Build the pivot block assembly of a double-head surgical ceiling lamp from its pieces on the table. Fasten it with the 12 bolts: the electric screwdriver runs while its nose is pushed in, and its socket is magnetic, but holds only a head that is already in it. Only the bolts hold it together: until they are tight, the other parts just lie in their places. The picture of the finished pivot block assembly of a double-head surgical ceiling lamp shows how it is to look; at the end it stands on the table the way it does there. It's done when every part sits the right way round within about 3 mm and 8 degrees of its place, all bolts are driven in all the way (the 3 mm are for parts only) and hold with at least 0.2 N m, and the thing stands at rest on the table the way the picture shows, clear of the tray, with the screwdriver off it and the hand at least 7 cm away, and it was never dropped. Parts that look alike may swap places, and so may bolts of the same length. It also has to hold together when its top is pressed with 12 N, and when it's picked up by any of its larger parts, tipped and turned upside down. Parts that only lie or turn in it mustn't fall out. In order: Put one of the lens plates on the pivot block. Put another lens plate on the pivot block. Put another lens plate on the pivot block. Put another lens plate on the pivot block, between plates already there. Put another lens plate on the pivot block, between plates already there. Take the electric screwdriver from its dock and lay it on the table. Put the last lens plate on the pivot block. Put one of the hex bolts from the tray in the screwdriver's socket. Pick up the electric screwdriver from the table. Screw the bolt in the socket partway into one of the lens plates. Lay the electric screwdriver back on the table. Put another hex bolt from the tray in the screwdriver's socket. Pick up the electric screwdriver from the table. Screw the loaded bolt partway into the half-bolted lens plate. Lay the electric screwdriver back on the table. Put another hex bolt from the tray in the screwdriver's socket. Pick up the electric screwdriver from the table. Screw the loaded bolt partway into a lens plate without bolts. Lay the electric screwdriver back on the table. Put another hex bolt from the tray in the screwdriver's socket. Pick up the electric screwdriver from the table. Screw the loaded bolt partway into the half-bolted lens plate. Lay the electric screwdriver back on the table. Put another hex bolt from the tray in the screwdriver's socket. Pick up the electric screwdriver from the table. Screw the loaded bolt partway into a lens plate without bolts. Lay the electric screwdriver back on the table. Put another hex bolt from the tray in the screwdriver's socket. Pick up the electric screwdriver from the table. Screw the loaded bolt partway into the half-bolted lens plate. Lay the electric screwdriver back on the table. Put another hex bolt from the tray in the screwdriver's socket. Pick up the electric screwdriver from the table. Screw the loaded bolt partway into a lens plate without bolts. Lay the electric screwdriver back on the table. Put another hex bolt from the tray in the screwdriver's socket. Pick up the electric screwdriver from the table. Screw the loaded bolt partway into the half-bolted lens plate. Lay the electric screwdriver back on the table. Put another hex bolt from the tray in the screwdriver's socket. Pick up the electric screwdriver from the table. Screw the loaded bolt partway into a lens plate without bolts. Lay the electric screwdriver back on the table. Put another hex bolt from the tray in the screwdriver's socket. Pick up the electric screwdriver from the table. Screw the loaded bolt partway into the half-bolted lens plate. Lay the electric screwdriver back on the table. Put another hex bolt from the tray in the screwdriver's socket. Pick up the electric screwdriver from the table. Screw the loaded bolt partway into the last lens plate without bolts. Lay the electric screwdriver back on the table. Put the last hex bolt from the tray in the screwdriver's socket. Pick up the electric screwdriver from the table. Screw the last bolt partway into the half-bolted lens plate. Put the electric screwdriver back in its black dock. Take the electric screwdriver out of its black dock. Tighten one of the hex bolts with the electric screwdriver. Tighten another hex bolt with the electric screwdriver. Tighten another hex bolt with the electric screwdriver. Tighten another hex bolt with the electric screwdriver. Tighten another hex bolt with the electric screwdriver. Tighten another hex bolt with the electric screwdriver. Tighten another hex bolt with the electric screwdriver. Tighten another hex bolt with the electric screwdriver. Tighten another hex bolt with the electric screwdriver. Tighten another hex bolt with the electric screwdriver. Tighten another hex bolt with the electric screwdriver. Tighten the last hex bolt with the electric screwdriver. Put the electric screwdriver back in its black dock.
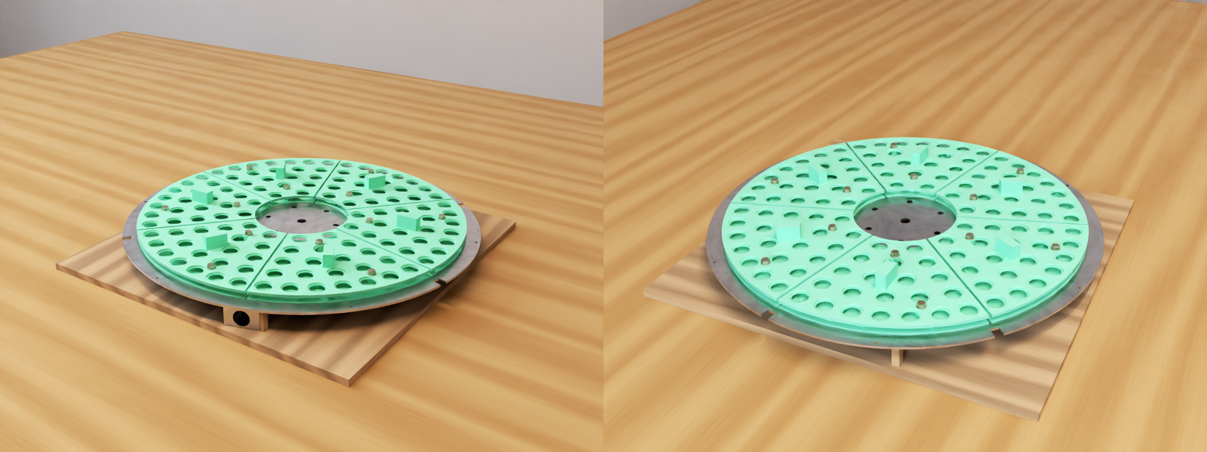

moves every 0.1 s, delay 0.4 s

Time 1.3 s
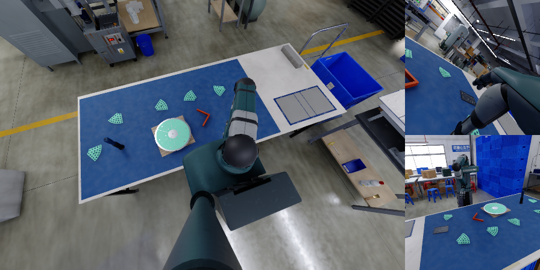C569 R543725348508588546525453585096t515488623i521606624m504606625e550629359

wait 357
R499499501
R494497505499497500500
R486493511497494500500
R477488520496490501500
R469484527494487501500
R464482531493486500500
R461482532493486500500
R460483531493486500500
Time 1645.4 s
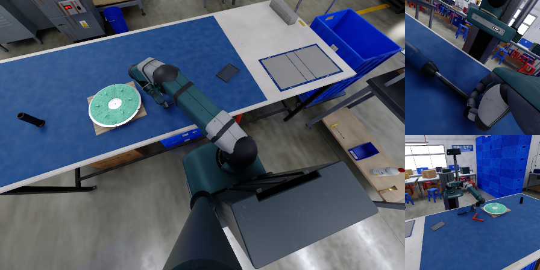C569 R445679370528596505547491412000t519540607i519553608m507545563e470590336

Rm500500506
R499500499m500500505
R498499498500499500500m500499505
R496498497
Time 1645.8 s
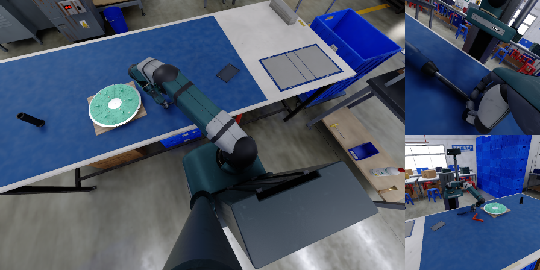C569 R445679370528596505547491412001t519535607i518558608m507544567e470590336

R494497497500499500500
R494493497500499500500
R496488498500499500500
R498484499
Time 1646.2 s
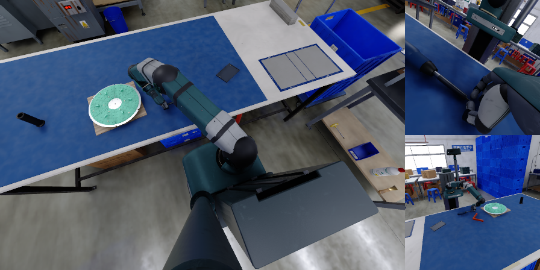C569 R444679370528596505547491412001t518536607i519559608m507543573e470590336

R499484499
hold
R500497500
hold
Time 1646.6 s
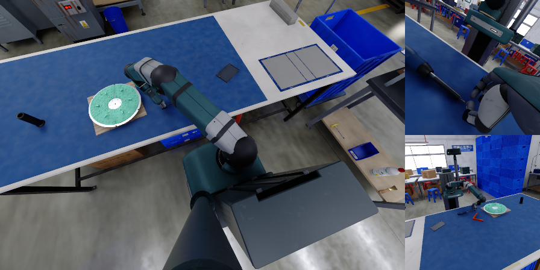C569 R442675369528596506548491413000t518536607i519559608m507543574e469589335

hold
hold
hold
Rt500499501i499501502
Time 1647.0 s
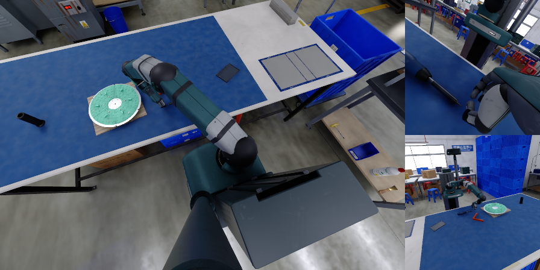C569 R442672369528596506549491413000t518536607i519559608m507543574e470586334

Rt500492508i498510511m499499510
Rt500475517i497528518m498512533
Rt500461516i500539514m496542548
Rt500465509i504535504m497556540
Rt498475500i502519498m499546519
Rt498488498i504509498m501525502
Rt498493499m501514500
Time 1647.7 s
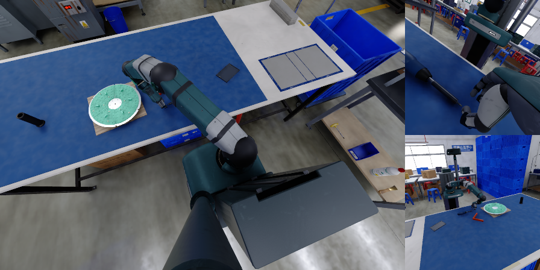C569 R442672369528596506549491413025t518521619i516578624m505546596e470586334

Rm501509500
R500499500t499507501i501493502m500493500
R500492500t500517502i500483502
R500483500501501500500t500516501m500489500
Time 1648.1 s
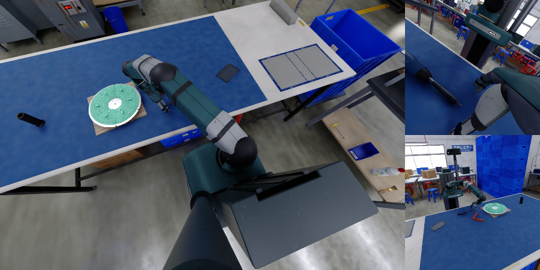C569 R442672369528596506549491413096t516490623i520605624m504599625e470586334

R503478501508507499500t500512500i500489500m500488500
R507479502517516499500m500493500
R512486503524524499500t500507500i500495500
R514494504526530499500t501518499i500487499m500493499
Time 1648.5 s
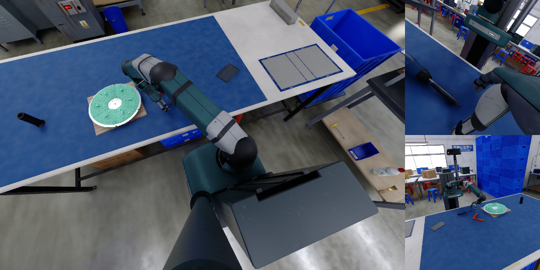C569 R442670369528596506548492413081t515499625i521595626m504595625e470586334

R514500506526533500500t501528496i500481498m500490498
R513501507525535501500t502528495i500481498m500488499
R514500507524537502500t499489501i500506501m500501501
R514499507522538504500
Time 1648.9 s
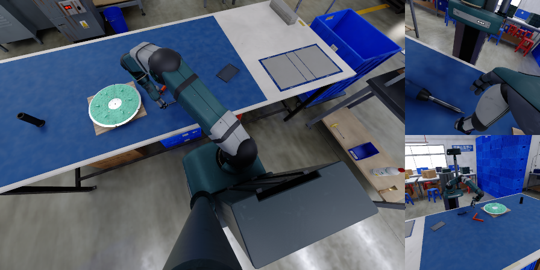C569 R445663370534591523524515404063t515509624i521587626m504587625e474572331

R515499508520539505500
R515500509519540507500
R514500508518541508500m500501500
R515499508516542510500
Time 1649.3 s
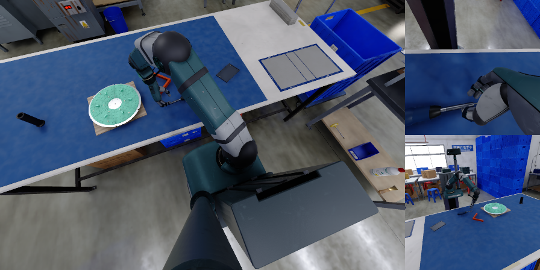C569 R451663373548581533475549416036t516526623i521574625m504579625e481560328

R515499508515542511500
R515499508513542513500
R515498508512542514500
R516498508511542516500
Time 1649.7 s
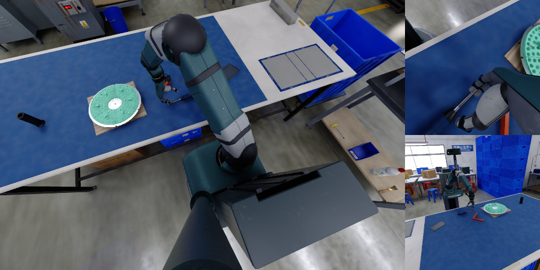C569 R458663376557579523432561460057t515510625i521583626m504583625e490551325

R517498507510542518500
R518498507509541519500
R518498507508540521500
R518498506507538522500
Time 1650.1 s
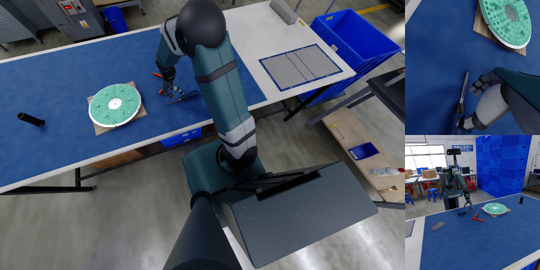C569 R464663379550586504415548520058t515510625i521583626m504583625e499543322

R516499505506532520500
R514500504505525517500
R510500503504518513500
R507500502502512509500
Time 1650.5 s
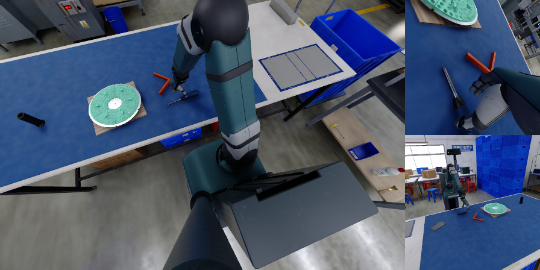C569 R470662381522597494434520572058t515510625i521583626m504583625e507537317

R504500501501506505500
hold
hold
hold
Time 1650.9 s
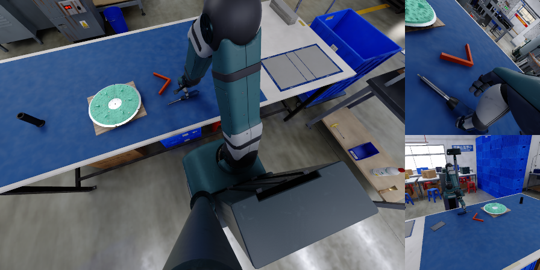C569 R474662382498600497459502591058t515510625i521583626m504583625e511535316

R501500500500500500500
hold
hold
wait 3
R500504501
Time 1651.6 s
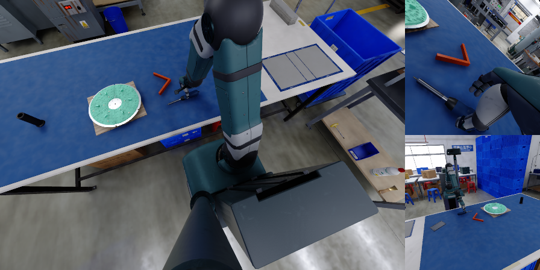C569 R474662382495600498463500593058t515510625i521583626m504583625e512535316

R499510502500499499500
R499516502500498499500
R500518502501498499500
R500517501501498499500
R500514500
R500512500
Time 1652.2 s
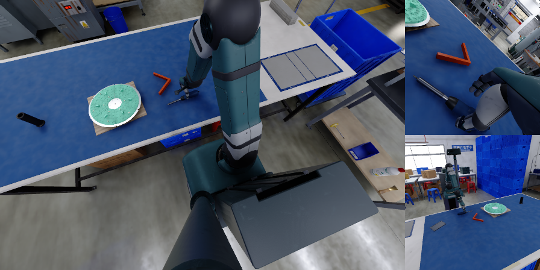C569 R474664383496600498462500593058t515510625i521583626m504583625e511536317

R501511500
R501508500
hold
hold
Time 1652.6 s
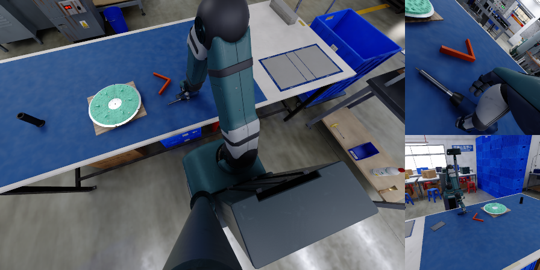C569 R474671383497600498460500592058t515510625i521583626m504583625e508540323

Rt500505500i500496500m500495500
hold
Ri500496500m500495500
Rt500504500i500494500m500495500
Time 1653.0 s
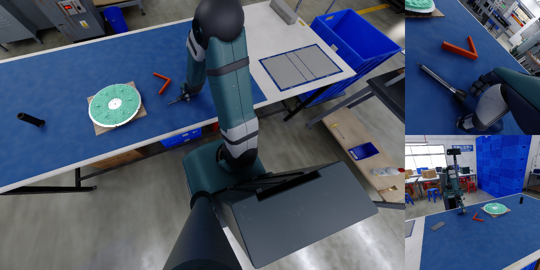C569 R474674383497600499460500592058t515510625i521583626m504583625e507542325

Rt500504500m500496500
Rt500504500
Rt500505499i500496499m500498499
Rt501511498i500493498m500496499
